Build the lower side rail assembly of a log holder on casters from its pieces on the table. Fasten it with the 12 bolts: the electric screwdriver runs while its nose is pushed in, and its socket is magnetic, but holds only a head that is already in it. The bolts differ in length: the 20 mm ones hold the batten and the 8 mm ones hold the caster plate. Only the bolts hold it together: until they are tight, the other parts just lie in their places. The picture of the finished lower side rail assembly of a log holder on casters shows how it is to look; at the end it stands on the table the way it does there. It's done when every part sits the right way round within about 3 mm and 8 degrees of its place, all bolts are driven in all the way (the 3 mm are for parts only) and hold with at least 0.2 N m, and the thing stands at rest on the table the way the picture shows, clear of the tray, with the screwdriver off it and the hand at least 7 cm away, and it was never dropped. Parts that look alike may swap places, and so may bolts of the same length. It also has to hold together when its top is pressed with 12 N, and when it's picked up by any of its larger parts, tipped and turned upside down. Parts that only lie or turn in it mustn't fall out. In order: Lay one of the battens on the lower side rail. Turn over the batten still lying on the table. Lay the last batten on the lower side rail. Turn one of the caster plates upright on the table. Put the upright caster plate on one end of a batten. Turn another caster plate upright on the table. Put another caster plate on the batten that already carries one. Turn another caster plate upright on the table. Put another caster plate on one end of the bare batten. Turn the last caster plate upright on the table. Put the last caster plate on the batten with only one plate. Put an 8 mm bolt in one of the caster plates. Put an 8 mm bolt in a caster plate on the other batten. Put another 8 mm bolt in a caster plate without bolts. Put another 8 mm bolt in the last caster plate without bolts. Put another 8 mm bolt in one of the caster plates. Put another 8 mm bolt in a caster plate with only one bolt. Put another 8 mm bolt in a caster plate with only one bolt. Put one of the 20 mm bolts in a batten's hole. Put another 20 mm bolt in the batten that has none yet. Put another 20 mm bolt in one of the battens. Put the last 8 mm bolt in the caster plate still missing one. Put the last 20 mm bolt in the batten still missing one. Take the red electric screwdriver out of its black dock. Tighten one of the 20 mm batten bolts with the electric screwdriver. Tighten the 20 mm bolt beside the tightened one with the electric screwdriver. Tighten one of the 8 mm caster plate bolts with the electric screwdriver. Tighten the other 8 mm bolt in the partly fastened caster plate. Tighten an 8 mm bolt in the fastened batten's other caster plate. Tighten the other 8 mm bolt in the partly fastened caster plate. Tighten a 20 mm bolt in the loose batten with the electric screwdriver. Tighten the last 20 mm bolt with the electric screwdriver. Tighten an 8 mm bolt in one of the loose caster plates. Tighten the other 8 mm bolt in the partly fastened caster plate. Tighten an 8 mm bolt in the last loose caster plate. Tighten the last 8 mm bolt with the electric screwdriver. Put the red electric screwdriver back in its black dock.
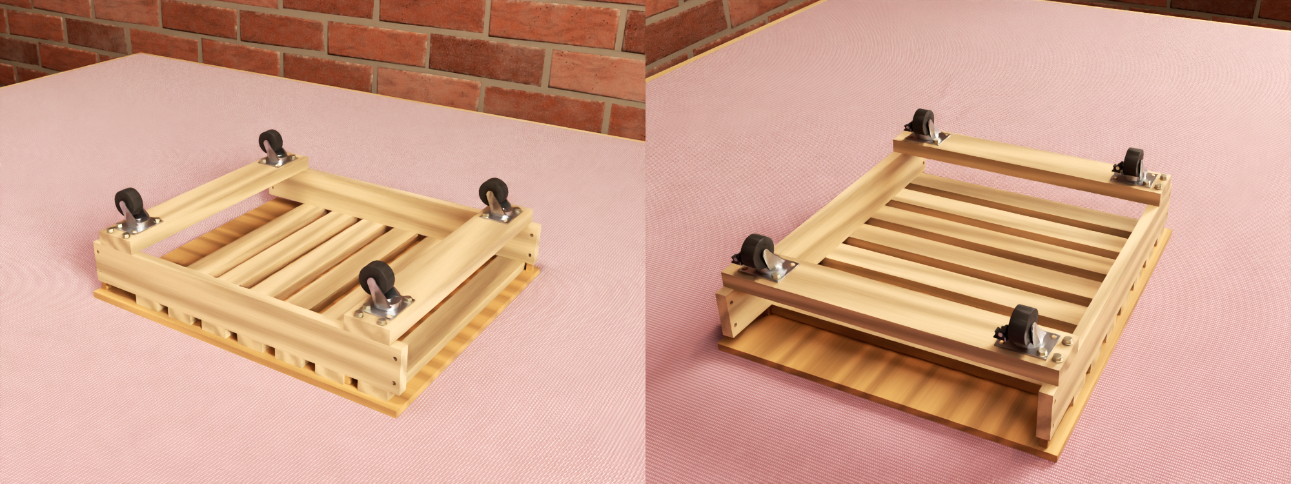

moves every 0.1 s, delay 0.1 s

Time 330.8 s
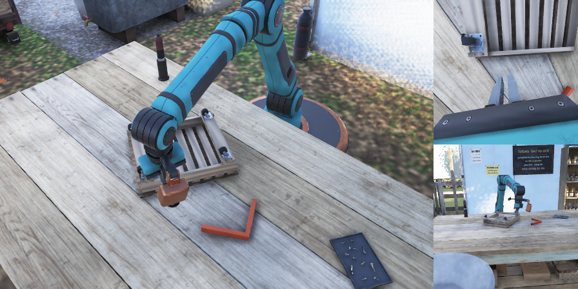C543 R471700424505599515586488549010

R557500482491488487500
R558499481491488487500
R558499480492488487500
R558498480492488488500
R557499480491488487500
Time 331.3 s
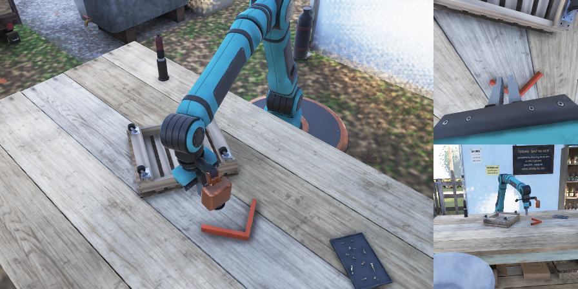C543 R497700414522598504572481567010

R557499481491488487500
R557499481491488487500
R558499480491488487500
R558499480491488487500
R558500480492488487500
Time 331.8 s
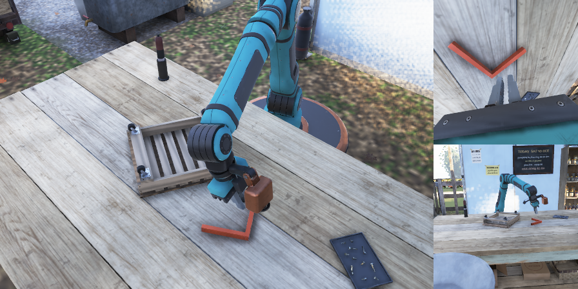C543 R523700405540592497554479582010

R558500480492487488500
R558500480492487488500
R558499481491488487500
R558500481491488487500
R557502481491488487500
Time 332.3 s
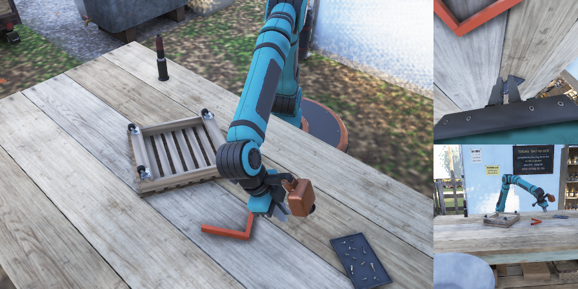C543 R550700395557582495533483593010

R557505480492488487500
R556509480492488487500
R554512481491488487500
R550516483491488487500
R541517486492488488500
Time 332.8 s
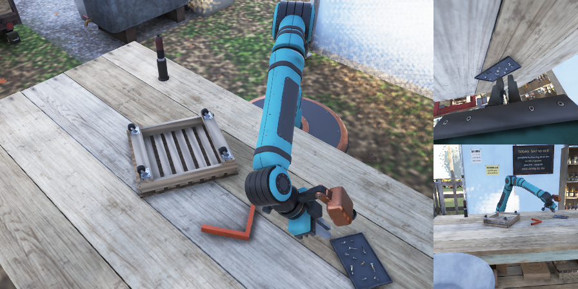C543 R575705385572569498511492599010

R532517489493489489500
R523514493494491491500
R516512496495494493500
R510509498
R505508499499498498500
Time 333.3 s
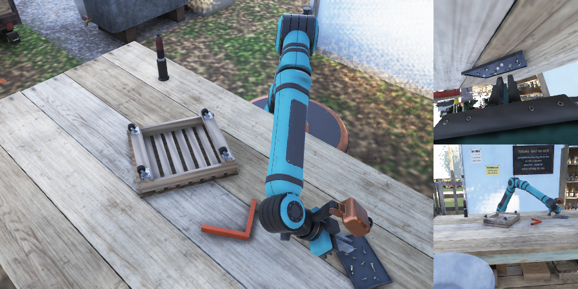C543 R585713382580560502498500600010

R502506500
R500505501
R500502502
hold
hold
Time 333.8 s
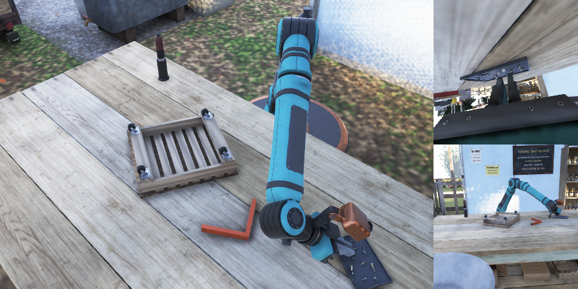C543 R586715382581559503497500600010

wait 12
R500499501
R500501501
R499503501
R499504501
R500504501
R500503501
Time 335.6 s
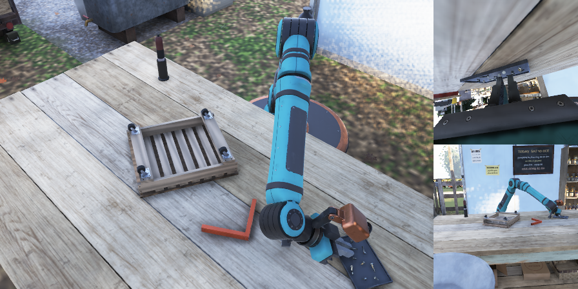C543 R586717381581559502497500600010

R500502501
R500501501
R500501501
hold
hold
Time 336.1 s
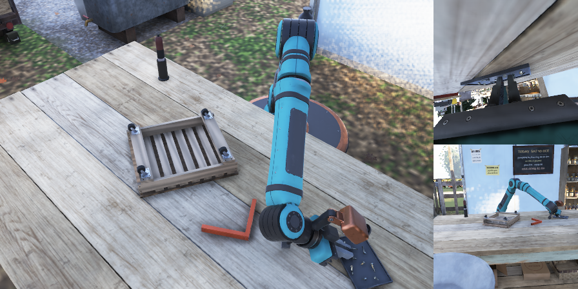C543 R586718381581559502497500600010

hold
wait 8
R500499501499500500497
hold
hold
hold
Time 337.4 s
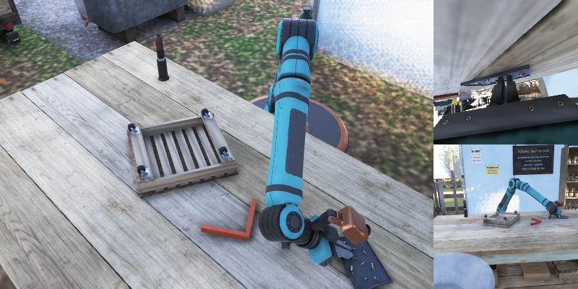C543 R586719381581559502497501600007

R500498502500500501497
hold
hold
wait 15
R500498501
R500495501
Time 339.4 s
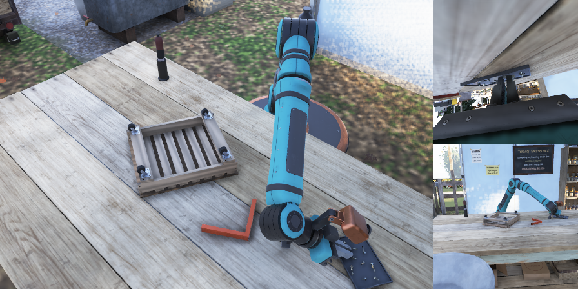C543 R586718382580560502497500600006

R499492502500501500500
R497487505501502501500
R492483511502504503500
R485479520504506505500
R477476530505509508500
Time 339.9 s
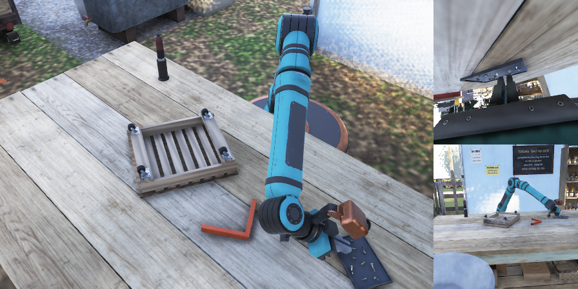C543 R583713385578562500502498600006

R469475539506511510500
R464477544507512511500
R462483547508512511500
R461488548508513511500
R460492550508513511500
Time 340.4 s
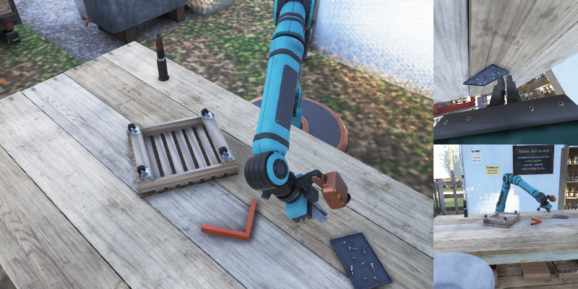C543 R568705404567574494521488597006

R460493551507512511500
R460495550507512511500
R460495550508512512500
R460495550508513512500
R460495550508512512500
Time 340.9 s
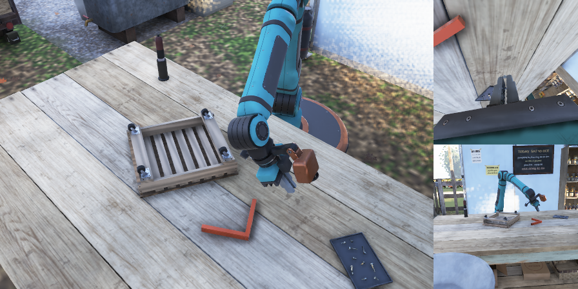C543 R550703427552585492543482589006

R460495550508512511500
R459496550508512511500
R460496551508513512500
R459496551508513512500
R460496550508512512500
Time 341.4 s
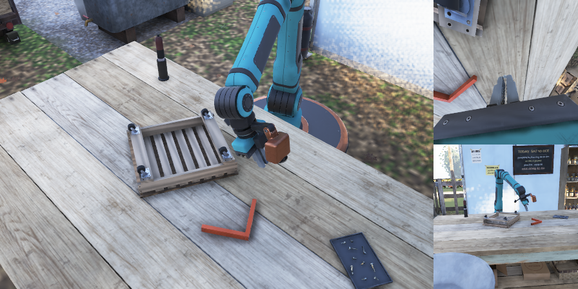C543 R531701450535593494563481576006

R459496550508512511500
R460496550508512512500
R461495550508513512500
R461495550508512512500
R460495550508512511500
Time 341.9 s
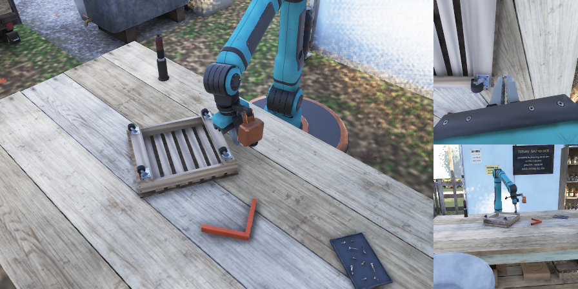C543 R513700473518598500579485559006

R460494549508512511500
R461493547508513512500
R464492544508513512500
R469493539508512511500
R476497531508511510500
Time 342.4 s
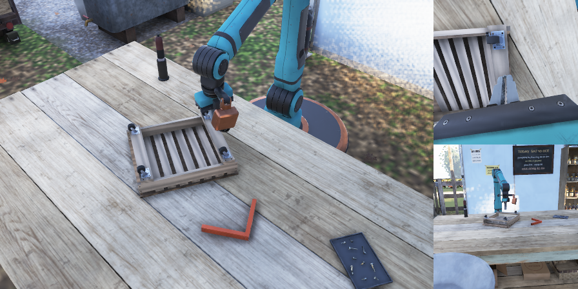C543 R497697493503599510591493541006

R483501523507509509500
R490505515505507507500
R495508509503504505500
R498508505502502503500
R499507503
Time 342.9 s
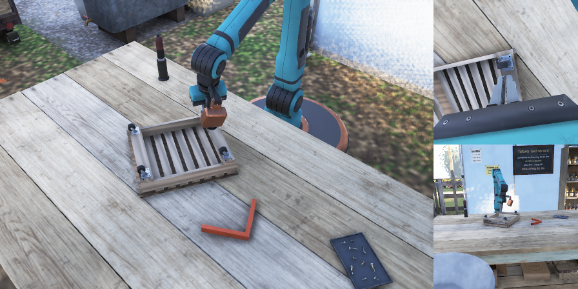C543 R492700500495598517595500531006

R500505502
R500503502
hold
hold
hold
hold
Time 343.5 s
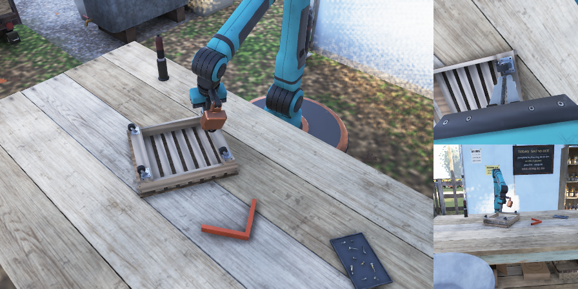C543 R492701501494598518595500531006

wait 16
R500500502
R499501504
R499501505
R499501505
R499501504
R500501503
R500501502
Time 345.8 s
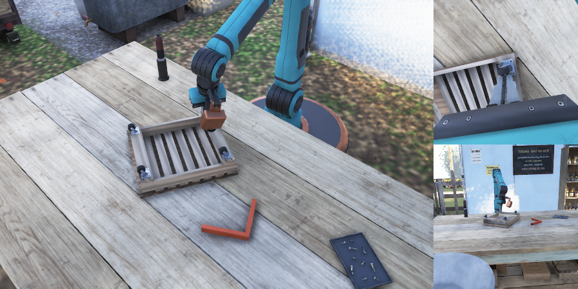C543 R491702503494598518595500531006

hold
R500500501
hold
R501500501
hold
hold
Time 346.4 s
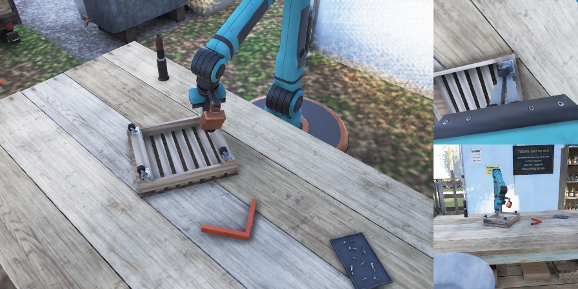C543 R491703503494598518595500531006

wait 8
R500500500
R500501500
R500502500
hold
R501501501
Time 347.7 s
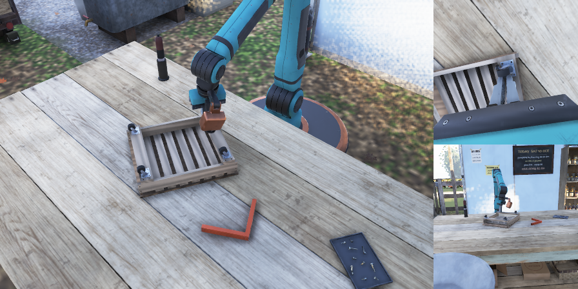C543 R491704503494598518595500531006

R501501501
hold
hold
R500500500
hold
